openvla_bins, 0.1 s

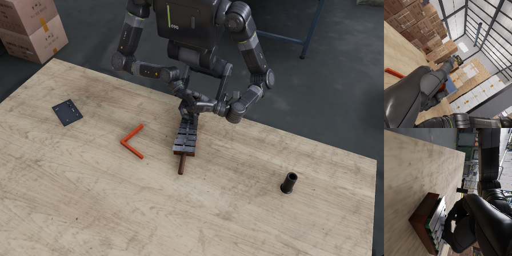R -13 -34 1360, -10 99 -3, 99 10 -8, 0, tips 18 40 106, 20 50 107, 7 44 64, -10 42 57, -22 41 52. L -21 -160 1239, -65 -70 30, 73 -45 51, 0, tips 68 -94 79, 22 -32 70, 5 -30 61, -11 -28 58, -29 -50 72. Base. Camera 1083, 1 -64 -77

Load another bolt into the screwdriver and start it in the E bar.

128 128 128 128 128 128 0 128 128 128 128 128 128 128 128 128 128 128 128 128 128 128 128 127 127 128 128 128 0 128 128 128 128 128 128 128 128 128 128 128 128 128 128 128 128 128 128
